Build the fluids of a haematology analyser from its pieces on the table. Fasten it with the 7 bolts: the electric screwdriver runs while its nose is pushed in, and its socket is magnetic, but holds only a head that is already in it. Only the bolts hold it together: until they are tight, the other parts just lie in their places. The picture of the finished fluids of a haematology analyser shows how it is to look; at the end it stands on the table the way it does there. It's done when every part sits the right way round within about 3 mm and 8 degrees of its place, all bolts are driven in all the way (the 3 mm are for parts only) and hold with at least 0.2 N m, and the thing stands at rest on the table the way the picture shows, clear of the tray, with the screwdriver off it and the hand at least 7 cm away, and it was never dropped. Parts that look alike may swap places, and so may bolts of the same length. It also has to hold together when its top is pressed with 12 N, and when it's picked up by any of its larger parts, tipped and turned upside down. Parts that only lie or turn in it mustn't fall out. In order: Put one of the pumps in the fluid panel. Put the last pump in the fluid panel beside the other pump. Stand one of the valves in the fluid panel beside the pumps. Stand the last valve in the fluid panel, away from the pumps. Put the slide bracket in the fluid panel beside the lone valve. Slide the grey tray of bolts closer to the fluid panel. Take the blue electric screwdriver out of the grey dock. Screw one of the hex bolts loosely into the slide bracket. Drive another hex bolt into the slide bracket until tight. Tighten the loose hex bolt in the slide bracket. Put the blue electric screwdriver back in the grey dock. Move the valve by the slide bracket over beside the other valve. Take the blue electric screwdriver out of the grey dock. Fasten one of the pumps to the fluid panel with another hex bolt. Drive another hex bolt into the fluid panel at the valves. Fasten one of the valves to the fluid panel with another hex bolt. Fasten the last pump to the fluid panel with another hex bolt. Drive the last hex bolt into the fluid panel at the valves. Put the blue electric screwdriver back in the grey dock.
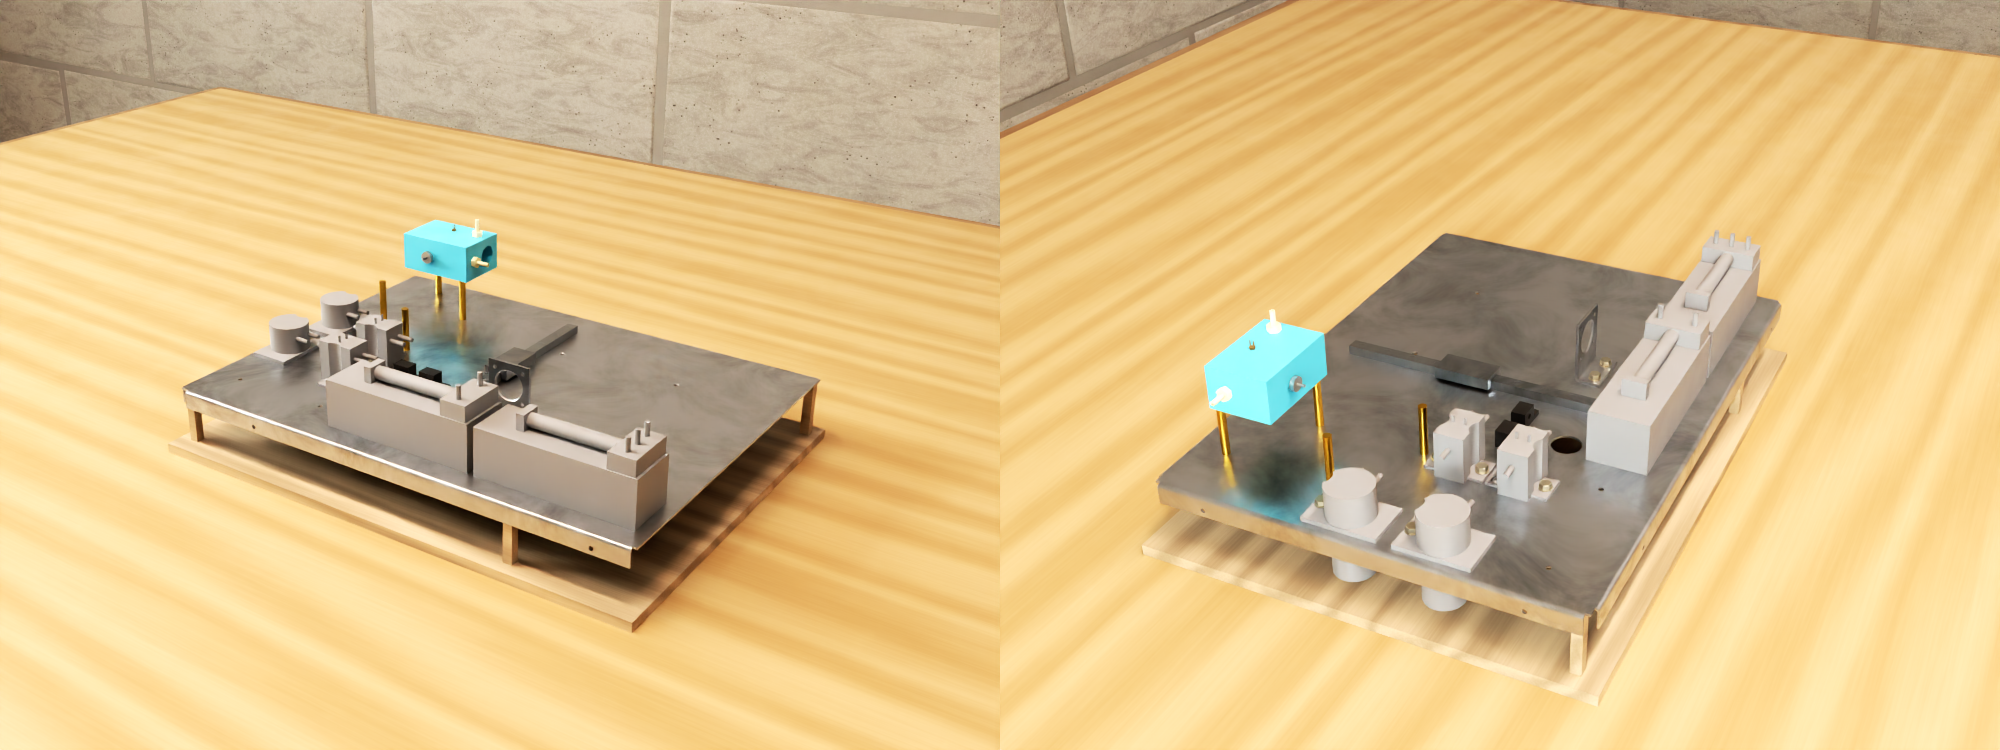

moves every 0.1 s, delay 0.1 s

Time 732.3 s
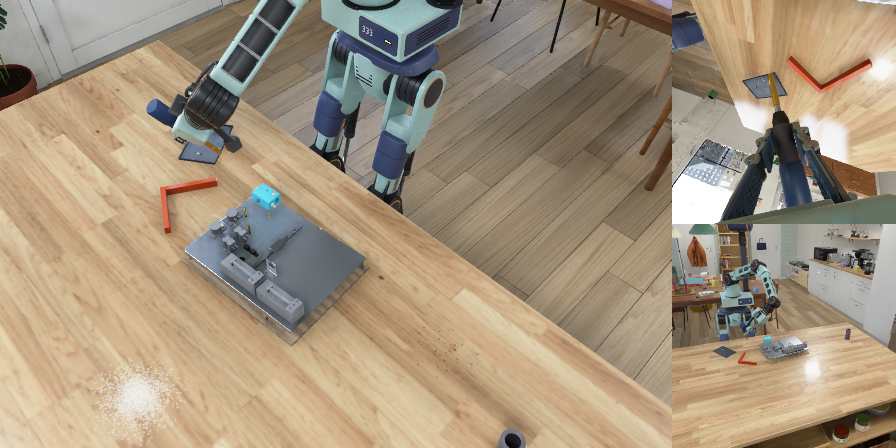C548 R417700491463571561463549421029e495606503

R477515535501504489500
R477516535500504489500
R476518536499505488500
R477519534498505488500
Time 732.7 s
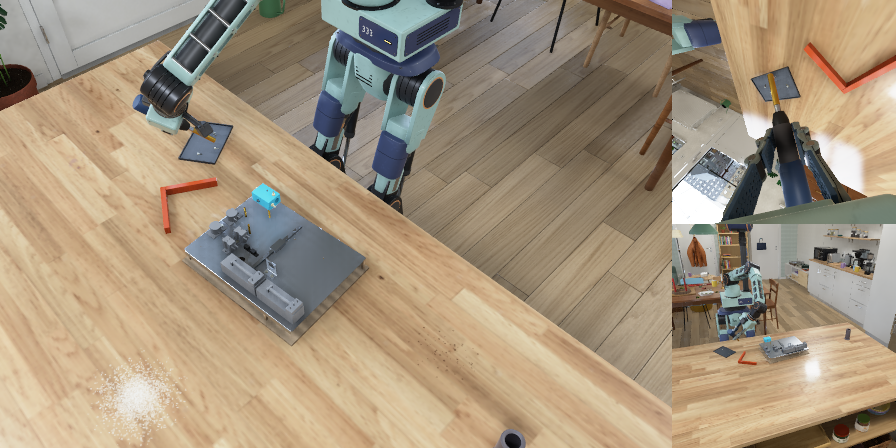C548 R407707507481576563467555423029e479609509

R478522534498504488500
R480524533497504487500
R481526531496505487500
R483529525495505488500
